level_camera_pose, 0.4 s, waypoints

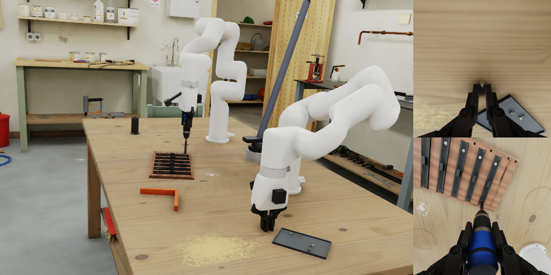R -58 386 1646, -1 100 1, -41 -1 91, 31. L 220 534 1039, 1 100 -3, 93 0 36, 12. Camera 560, 2 27 96, 100 -7 0
R485596662499600501459499591031 L555634510501600497593500536012

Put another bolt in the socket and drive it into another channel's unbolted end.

R485596662499600501459499591000 L555634510501600497593500536000
